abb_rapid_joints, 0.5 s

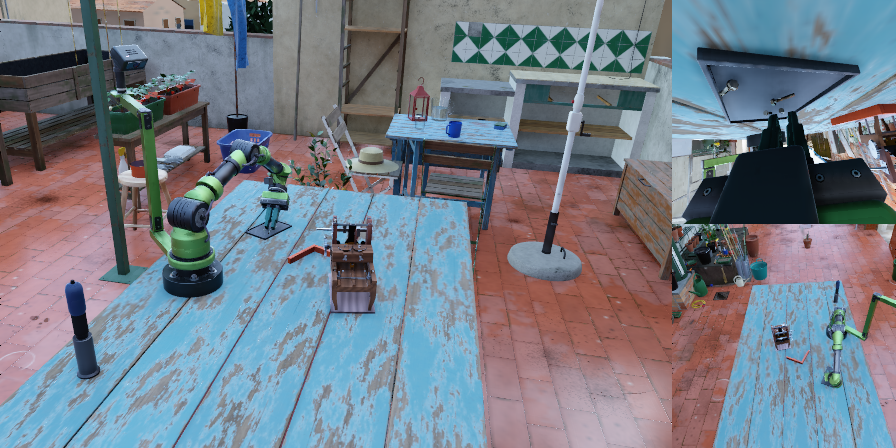R joints -32 66 5 57 -62 132 -57, 358 203 28, -51 -54 -67, 73 -68 0, 12. Camera -461 -1364 811, 53 75 -40, 83 -56 4
MoveAbsJ [-31.9,65.7,5.3,57.3,-62.0,132.3,-57.1], vmax, fine, tool0;
g_MoveTo 11.9;

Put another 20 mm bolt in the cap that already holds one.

MoveAbsJ [-31.8,66.7,5.5,56.9,-61.5,131.4,-56.4], vmax, fine, tool0;
g_MoveTo 0.0;
